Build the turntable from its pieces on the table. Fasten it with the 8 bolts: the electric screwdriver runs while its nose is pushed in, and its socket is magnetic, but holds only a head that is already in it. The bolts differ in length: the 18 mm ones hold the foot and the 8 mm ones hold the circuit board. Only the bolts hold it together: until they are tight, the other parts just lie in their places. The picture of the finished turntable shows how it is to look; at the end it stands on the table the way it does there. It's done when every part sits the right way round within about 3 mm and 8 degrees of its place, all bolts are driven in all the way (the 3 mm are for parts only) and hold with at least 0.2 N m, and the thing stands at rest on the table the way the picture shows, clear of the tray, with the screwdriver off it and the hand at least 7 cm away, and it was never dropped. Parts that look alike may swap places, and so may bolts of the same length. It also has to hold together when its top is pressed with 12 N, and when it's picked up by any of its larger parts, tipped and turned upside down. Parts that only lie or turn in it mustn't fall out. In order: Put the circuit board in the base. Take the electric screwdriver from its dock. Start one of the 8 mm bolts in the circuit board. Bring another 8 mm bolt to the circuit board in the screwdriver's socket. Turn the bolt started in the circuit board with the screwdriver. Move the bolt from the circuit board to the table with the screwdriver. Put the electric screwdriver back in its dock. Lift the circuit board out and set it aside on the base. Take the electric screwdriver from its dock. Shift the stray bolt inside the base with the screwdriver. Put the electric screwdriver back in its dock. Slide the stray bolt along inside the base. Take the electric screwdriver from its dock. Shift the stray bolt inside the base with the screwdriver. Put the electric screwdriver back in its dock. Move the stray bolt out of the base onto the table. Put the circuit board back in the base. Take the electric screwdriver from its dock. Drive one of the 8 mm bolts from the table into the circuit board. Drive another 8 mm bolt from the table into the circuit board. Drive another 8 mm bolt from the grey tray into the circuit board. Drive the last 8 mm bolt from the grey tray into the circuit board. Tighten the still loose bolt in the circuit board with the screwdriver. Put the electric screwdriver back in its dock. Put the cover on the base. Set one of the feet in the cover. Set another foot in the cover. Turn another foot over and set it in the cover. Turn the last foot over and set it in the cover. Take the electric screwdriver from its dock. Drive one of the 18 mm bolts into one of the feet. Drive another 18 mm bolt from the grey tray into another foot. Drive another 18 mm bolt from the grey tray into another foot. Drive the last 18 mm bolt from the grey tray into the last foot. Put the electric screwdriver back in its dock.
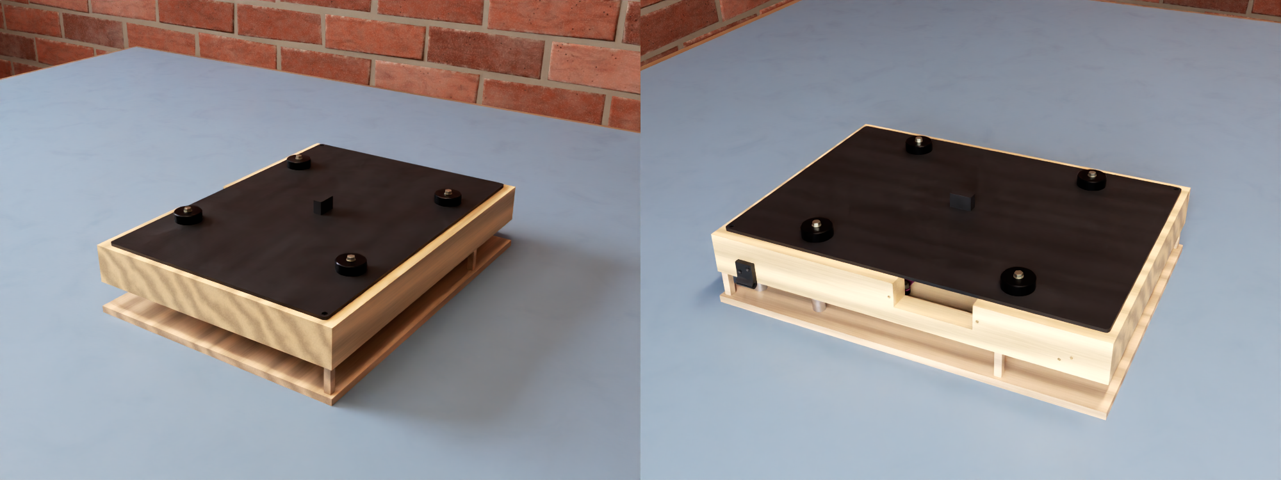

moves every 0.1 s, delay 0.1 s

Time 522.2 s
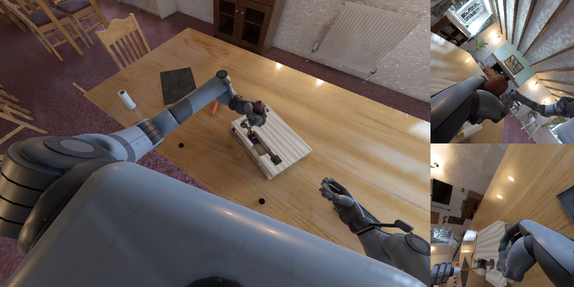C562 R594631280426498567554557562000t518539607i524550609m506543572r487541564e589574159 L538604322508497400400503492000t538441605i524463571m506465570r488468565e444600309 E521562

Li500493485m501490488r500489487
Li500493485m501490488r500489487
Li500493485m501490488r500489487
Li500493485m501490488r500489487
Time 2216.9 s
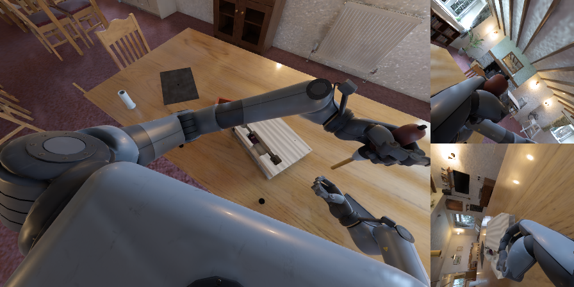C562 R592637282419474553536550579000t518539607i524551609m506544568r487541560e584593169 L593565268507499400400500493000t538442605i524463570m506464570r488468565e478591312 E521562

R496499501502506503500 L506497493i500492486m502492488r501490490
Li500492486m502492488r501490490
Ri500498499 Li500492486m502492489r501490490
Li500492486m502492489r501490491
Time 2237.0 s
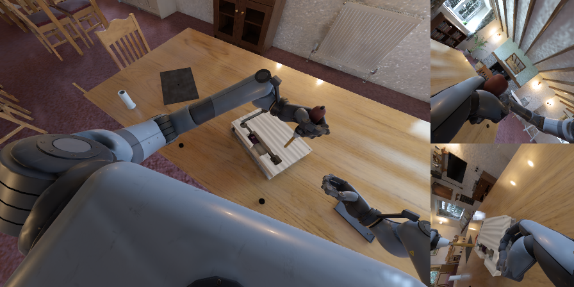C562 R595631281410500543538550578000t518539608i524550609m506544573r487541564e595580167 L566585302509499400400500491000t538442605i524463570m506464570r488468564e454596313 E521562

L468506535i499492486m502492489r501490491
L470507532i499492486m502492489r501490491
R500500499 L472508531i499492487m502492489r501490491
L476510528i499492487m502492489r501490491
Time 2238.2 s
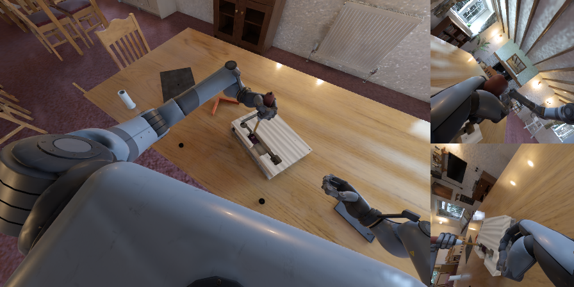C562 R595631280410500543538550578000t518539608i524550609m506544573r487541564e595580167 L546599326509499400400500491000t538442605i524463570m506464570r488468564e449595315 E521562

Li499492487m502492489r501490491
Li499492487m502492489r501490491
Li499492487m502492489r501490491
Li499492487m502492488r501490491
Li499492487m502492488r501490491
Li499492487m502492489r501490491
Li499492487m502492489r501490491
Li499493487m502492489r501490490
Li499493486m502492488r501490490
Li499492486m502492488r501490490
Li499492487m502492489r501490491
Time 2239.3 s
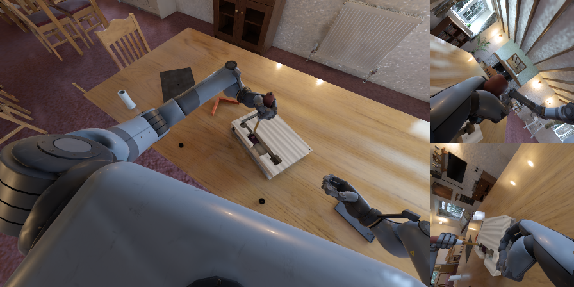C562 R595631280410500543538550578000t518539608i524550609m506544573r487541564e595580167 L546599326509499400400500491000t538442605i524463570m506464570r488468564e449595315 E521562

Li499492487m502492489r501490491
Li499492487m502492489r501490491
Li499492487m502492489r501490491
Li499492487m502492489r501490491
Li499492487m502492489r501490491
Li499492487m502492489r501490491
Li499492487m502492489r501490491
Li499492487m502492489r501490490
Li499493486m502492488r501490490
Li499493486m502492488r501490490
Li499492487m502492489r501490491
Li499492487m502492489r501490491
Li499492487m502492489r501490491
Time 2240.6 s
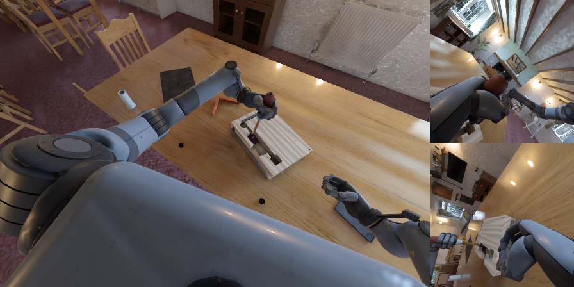C562 R595631280410500543538550578000t518539608i524550609m506544573r487541564e595580167 L546599326509499400400500491000t538442605i524463570m506464570r488468564e449595315 E521562

Li499492487m502492489r501490491
Li499492487m502492489r501490491
Li499492487m502492489r501490491
Li499492487m502492489r501490491
Li499492487m502492489r501490491
Li499492487m502492489r501490491
Li499492487m502492489r501490490
Li499492487m502492489r501490490
Li499492487m502492489r501490490
Li499492487m502492489r501490491
Li499492487m502492489r501490491
Li499492487m502492489r501490491
Li499492487m502492489r501490491
Li499492487m502492488r501490491
Li499492487m502492488r501490491
Li499492487m502492489r501490490
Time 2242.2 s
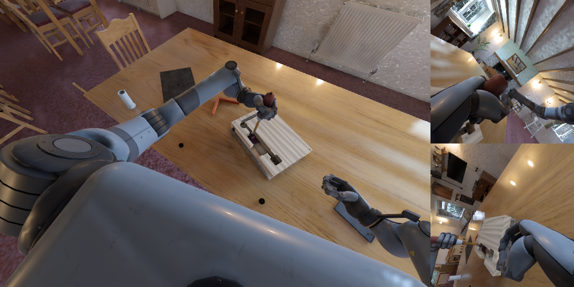C562 R595631280410500543538550578000t518539608i524550609m506544573r487541564e595580167 L546599326509499400400500491000t538442605i524463570m506464570r488468564e449595315 E521562

Li499492487m502492489r501490490
Li499492487m502492489r501490491
Li499492487m502492489r501490491
Li499492487m502492489r501490491
Li499493486m502492488r501490491
Li499493486m502492488r501490491
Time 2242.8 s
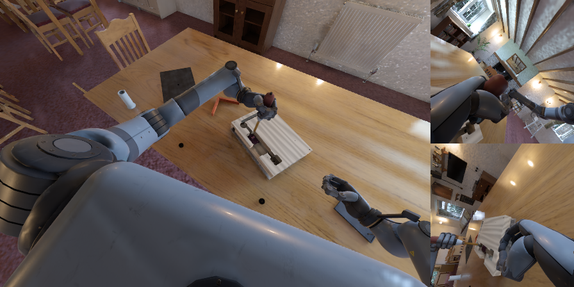C562 R595631280410500543538550578000t518539608i524550609m506544573r487541564e595580167 L546599326509499400400500491000t538442605i524463570m506464570r488468564e449595315 E521562

Li499492487m502492489r501490491
Li499492487m502492489r501490490
Li499492487m502492489r501490490
Li499492487m502492488r501490490
Li499492487m502492489r501490491
Li499492487m502492489r501490491
Li499492487m502492489r501490491
Li499492487m502492489r501490491
Li499492487m502492489r501490491
Li499492487m502492488r501490491
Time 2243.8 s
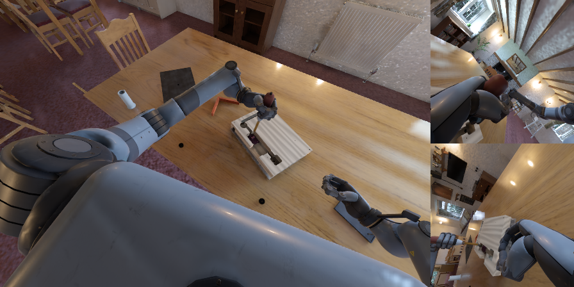C562 R595631280410500543538550578000t518539608i524550609m506544573r487541564e595580167 L546599326509499400400500491000t538442605i524463570m506464570r488468564e449595315 E521562

Li499492487m502492488r501490491
Li499492487m502492489r501490491
Li499492487m502492489r501490490
Li499492487m502492489r501490490
Li499492487m502492489r501490490
Li499492487m502492489r501490491
Li499492487m502492489r501490491
Li499492487m502492489r501490491
Li499492487m502492488r501490491
Li499492487m502492488r501490491
Li499492487m502492489r501490491
Li499492487m502492489r501490491
Li499492486m502492489r501490491
Li499493486m502492488r501490490
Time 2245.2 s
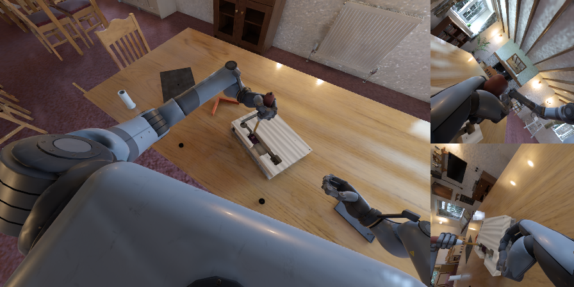C562 R595631280410500543538550578000t518539608i524550609m506544573r487541564e595580167 L546599326509499400400500491000t538442605i524463570m506464570r488468564e449595315 E521562

Li499492487m502492488r501490490
Li499492487m502492489r501490490
Li499492487m502492489r501490491
Li499492487m502492489r501490491
Li499492487m502492489r501490491
Li499492487m502492489r501490491
Li499492487m502492489r501490491
Li499492487m502492489r501490491
Li499492487m502492489r501490491
Li499492487m502492489r501490491
Li499492487m502492489r501490490
Li499492487m502492489r501490490
Li499492486m502492489r501490490
Li499492487m502492489r501490491
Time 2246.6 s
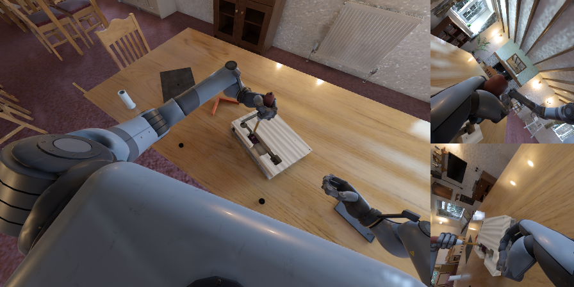C562 R595631280410500543538550578000t518539608i524550609m506544573r487541564e595580167 L546599326509499400400500491000t538442605i524463570m506464570r488468564e449595315 E521562

Li499492487m502492489r501490491
Li499492487m502492489r501490491
Li499492487m502492488r501490491
Li499492487m502492488r501490491
Li499492487m502492489r501490491
Li499492487m502492489r501490491
Li499492486m502492489r501490491
Li499493486m502492488r501490490
Li499492487m502492488r501490490
Li499492487m502492489r501490490
Li499492487m502492489r501490491
Li499492487m502492489r501490491
L499502500i499492487m502492489r501490491
L499504500i499492487m502492489r501490491
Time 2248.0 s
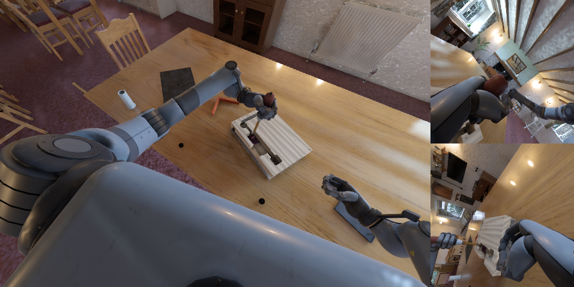C562 R595631280410500543538550578000t518539608i524550609m506544573r487541564e595580167 L546599326509499400400500491000t538442605i524463570m506464570r488468564e449595315 E521562

L499508500i499492487m502492489r501490491
L499511500i499492487m502492489r501490491
L500511501i499492487m502492489r501490491
L501509501i499492487m502492489r501490491
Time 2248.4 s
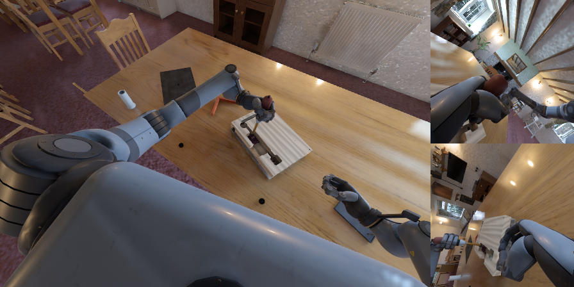C562 R595631280410500543538550578000t518539608i524550609m506544573r487541564e595580167 L546603326509499400400500491000t538442605i524463570m506464570r488468564e450596314 E521562

L501506501i499492487m502492489r501490490
L500503501i499492487m502492489r501490490
Li499492487m502492489r501490490
Li499492487m502492489r501490491
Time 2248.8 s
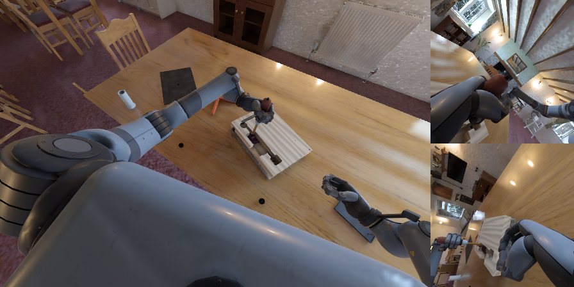C562 R595631280410500543538550578000t518539608i524550609m506544573r487541564e595580167 L546606327509499400400500491000t538442605i524463570m506464570r488468564e452596314 E521562

Li499492487m502492489r501490491
Li499492487m502492489r501490491
Li499492487m502492489r501490491
Li499492486m502492488r501490491
Li499492486m502492488r501490491
Li499492487m502492489r501490491
Li499492487m502492489r501490491
Li499492487m502492489r501490491
Li499492487m502492489r501490490
Li499492487m502492488r501490490
Li499492487m502492488r501490490
Li499492487m502492489r501490491
Li499492487m502492489r501490491
Li499492487m502492489r501490491
Li499492487m502492489r501490491
Li499492487m502492489r501490491
Li499492487m502492489r501490491
Li499492487m502492489r501490491
Li499493486m502492489r501490491
Li499493486m502492489r501490490
Li499492487m502492489r501490490
Li499492487m502492489r501490491
Li499492487m502492489r501490491
Li499492487m502492489r501490491
Li499492487m502492489r501490491
Li499492487m502492489r501490491
Li499492487m502492489r501490491
Li499492487m502492488r501490490
Li499492487m502492488r501490490
Li499492487m502492489r501490490
Li499492487m502492489r501490491
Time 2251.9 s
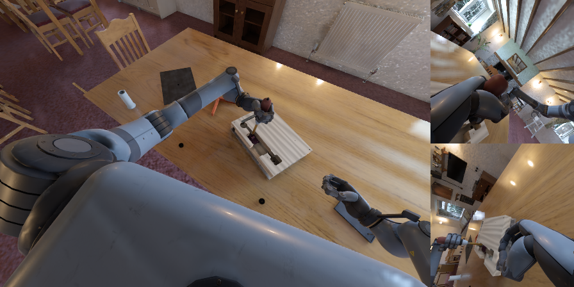C562 R595631280410500543538550578000t518539608i524550609m506544573r487541564e595580167 L546606327509499400400500491000t538442605i524463570m506464570r488468564e452596314 E521562

Li499492487m502492489r501490491
Li499492487m502492489r501490491
Li499492487m502492489r501490491
Li499492487m502492489r501490491
Li499492487m502492489r501490491
Li499492487m502492489r501490491
Li499492487m502492489r501490491
Li499492487m502492489r501490491
Li499492487m502492489r501490490
Li499492487m502492489r501490490
Li499492487m502492488r501490490
Li499492487m502492489r501490491
Li499492487m502492489r501490491
Li499492487m502492489r501490491
Li499492487m502492489r501490491
Li499492487m502492488r501490491
Li499492487m502492488r501490491
Li499492487m502492489r501490491
Li499492487m502492489r501490491
Li499492487m502492489r501490490
Li499492487m502492488r501490490
Li499492487m502492488r501490490
Li499492487m502492489r501490491
Li499492487m502492489r501490491
Li499492487m502492489r501490491
Li499492487m502492489r501490491
Li499492487m502492489r501490491
Li499492487m502492489r501490491
Li499492486m502492489r501490491
Li499492486m502492489r501490491
Li499492487m502492489r501490491
Li499492487m502492489r501490490
Li499492487m502492489r501490490
Li499492487m502492489r501490490
Li499492487m502492489r501490491
Li499492487m502492489r501490491
Li499492487m502492489r501490491
Li499492487m502492489r501490491
Li499492487m502492489r501490491
Li499492487m502492488r501490491
Li499492486m502492488r501490491
Li499492486m502492489r501490491
L500500500i499492487m502492489r501490490
Li499492487m502492489r501490490
L499500500i499492487m502492489r501490490
L499500500i499492487m502492489r501490491
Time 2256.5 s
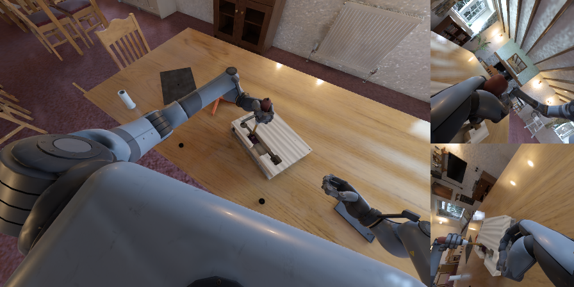C562 R595631280410500543538550578000t518539608i524550609m506544573r487541564e595580167 L546606327509499400400500491000t538442605i524463570m506464570r488468564e452596314 E521562

Li499492487m502492489r501490491
L499501500i499492487m502492489r501490491
Li499492487m502492488r501490491
Li499492487m502492488r501490491
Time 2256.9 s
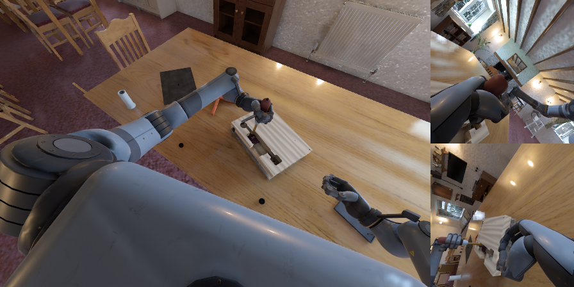C562 R595631280410500543538550578000t518539608i524550609m506544573r487541564e595580167 L545606327509499400400500491000t538442605i524463570m506464570r488468564e452596314 E521562

L500500499i499492487m502492489r501490490
Li499492487m502492489r501490490
L500501500i499492487m502492489r501490490
Li499492487m502492489r501490491
Li499492487m502492489r501490491
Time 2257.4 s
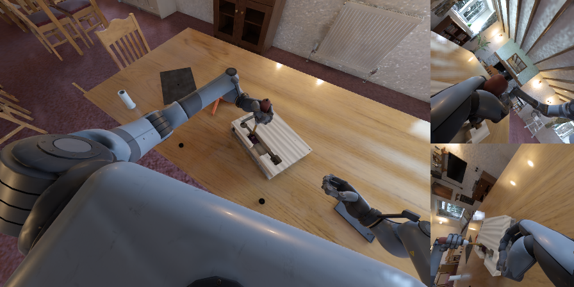C562 R595631280410500543538550578000t518539608i524550609m506544573r487541564e595580167 L546607327509499400400500491000t538442605i524463570m506464570r488468564e452596314 E521562

Li499492487m502492489r501490491
Li499492487m502492488r501490491
Li499492487m502492488r501490491
Li499492487m502492489r501490490
Li499492487m502492489r501490490
Li499492487m502492489r501490490
Li499492487m502492489r501490491
Li499492487m502492489r501490491
Li499492487m502492489r501490491
Li499492486m502492488r501490491
Li499492486m502492488r501490490
Li499492487m502492489r501490490
Li499492487m502492489r501490490
Li499492487m502492489r501490491
Li499492487m502492489r501490491
Li499492487m502492489r501490491
Li499492487m502492489r501490491
Li499492487m502492489r501490490
Li499492487m502492488r501490490
Li499492487m502492488r501490490
Li499492487m502492489r501490491
Li499492487m502492489r501490491
Li499492487m502492489r501490491
Li499492487m502492489r501490491
Li499492487m502492489r501490490
Li499492487m502492489r501490490
Li499492487m502492489r501490490
Li499492487m502492489r501490491
Li499492487m502492489r501490491
Li499492487m502492489r501490491
Li499492486m502492489r501490491
Li499492486m502492488r501490490
Li499492487m502492488r501490490
Li499492487m502492489r501490490
Li499492487m502492489r501490491
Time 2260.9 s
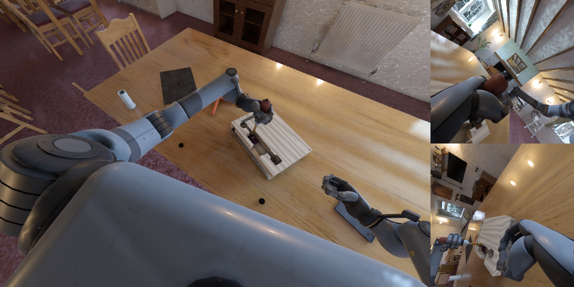C562 R595631280410500543538550578000t518539608i524550609m506544573r487541564e595580167 L546607327509499400400500491000t538442605i524463570m506464570r488468564e452596314 E521562

Li499492487m502492489r501490491
Li499492487m502492489r501490491
Li499492487m502492489r501490491
Li499492487m502492489r501490490
Li499492487m502492489r501490490
Li499492487m502492489r501490490
Li499492487m502492489r501490491
Li499492487m502492489r501490491
Li499492487m502492489r501490491
Li499492487m502492489r501490491
Li499492487m502492489r501490490
Li499492487m502492488r501490490
Li499492487m502492488r501490490
Li499492487m502492489r501490491
Li499492487m502492489r501490491
Li499492487m502492489r501490491
Li499492487m502492489r501490491
Li499492487m502492489r501490490
Li499492486m502492489r501490490
Li499492486m502492489r501490490
Li499492487m502492489r501490491
Li499492487m502492489r501490491
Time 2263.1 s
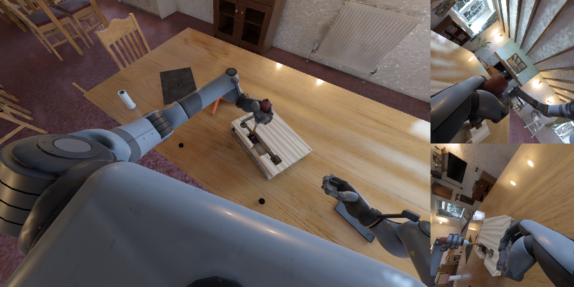C562 R595631280410500543538550578000t518539608i524550609m506544573r487541564e595580167 L546607327509499400400500491000t538442605i524463570m506464570r488468564e452596314 E521562

Li499492487m502492489r501490491
Li499492487m502492489r501490491
Li499492487m502492488r501490490
Li499492487m502492488r501490490
Li499492487m502492489r501490490
Li499492487m502492489r501490491
Li499492487m502492489r501490491
Li499492487m502492489r501490491
Li499492487m502492489r501490491
Li499492487m502492489r501490491
Li499492487m502492489r501490490
Li499492487m502492488r501490490
Li499492487m502492488r501490490
Li499492487m502492489r501490491
Li499492487m502492489r501490491
Li499492487m502492489r501490491
L500500499i499492487m502492489r501490491
L500502499i499492487m502492489r501490490
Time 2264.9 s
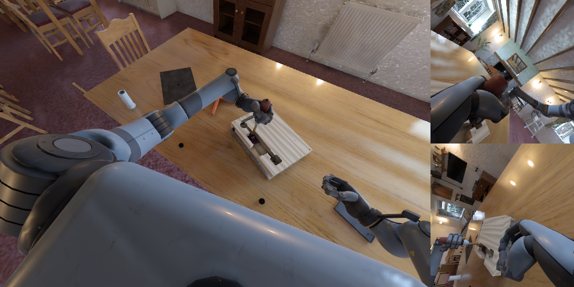C562 R595631280410500543538550578000t518539608i524550609m506544573r487541564e595580167 L546607327509499400400500491000t538442605i524463570m506464570r488468564e452596314 E521562

L500503498i499492486m502492489r501490490
L500504498i499492486m502492489r501490490
Li499492487m502492489r501490491
L499502499i499492487m502492489r501490491
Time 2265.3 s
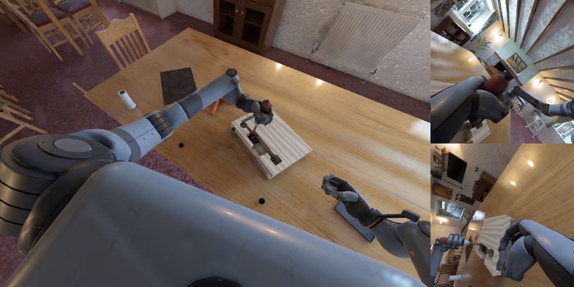C562 R595631281410500543538550578000t518539608i524550609m506544573r487541564e595580167 L546608327509501400400500491000t538442605i524463570m506464570r488468564e452596314 E521562

L499502499i499492487m502492489r501490491
L500503499i499492487m502492489r501490491
Li499492487m502492489r501490491
L500502500i499492487m502492489r501490491
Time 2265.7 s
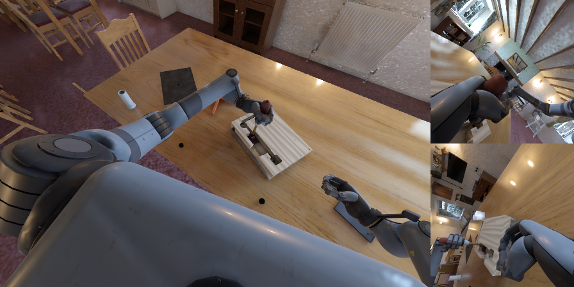C562 R595631281410500543538550578000t518539608i524550609m506544573r487541564e595580167 L546608326509501400400500491000t538442605i524463570m506464570r488468564e452596314 E521562

Li499492487m502492489r501490491
L499503500i499492487m502492489r501490491
Li499492487m502492489r501490491
Li499492486m502492489r501490491
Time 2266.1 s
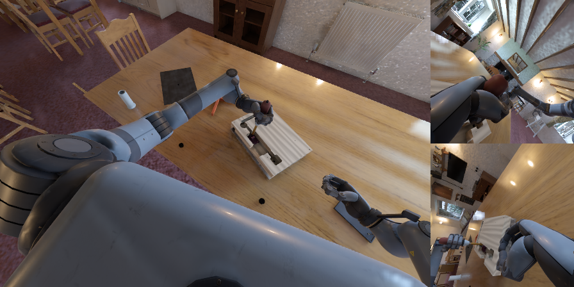C562 R595631281410500543538550578000t518539608i524550609m506544573r487541564e595580167 L546608326509501400400500491000t538442605i524463570m506464570r488468564e452596314 E521562

Li499492486m502492489r501490491
Li499492487m502492489r501490491
Li499492487m502492489r501490491
L500503500i499492487m502492489r501490491
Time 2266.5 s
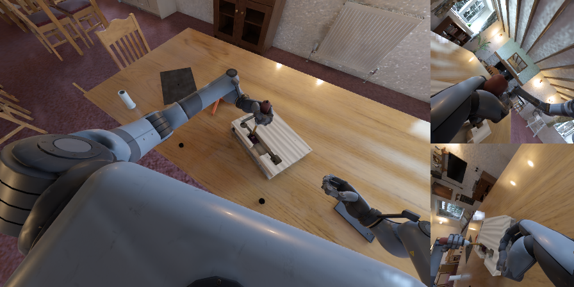C562 R595631281410500543538550578000t518539608i524550609m506544573r487541564e595580167 L546608326509501400400500491000t538442605i524463570m506464570r488468564e452596314 E521562

Li499492487m502492488r501490491
Li499492487m502492488r501490491
L499503500i499493486m502492489r501490491
Li499493486m502492489r501490491
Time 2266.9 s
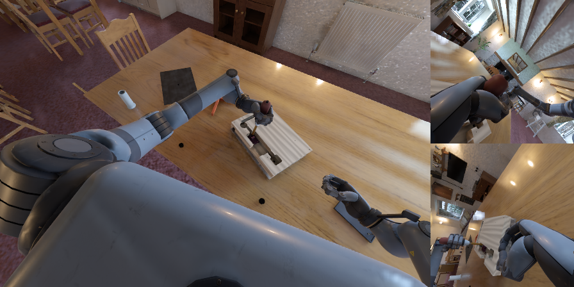C562 R595631281410500543538550578000t518539608i524550609m506544573r487541564e595580167 L546608326509501400400500491000t538442605i524463570m506464570r488468564e452596314 E521562

Li499492487m502492489r501490491
Li499492487m502492488r501490491
Li499492487m502492488r501490490
L500503500i499492487m502492489r501490490
